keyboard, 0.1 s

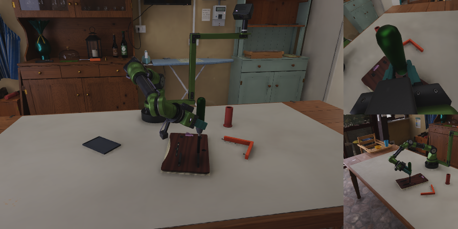R 105 353 812, 68 51 53, 60 2 -80, 33. Camera 507, 0 36 93, 100 0 0

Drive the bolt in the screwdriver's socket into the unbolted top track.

> x33
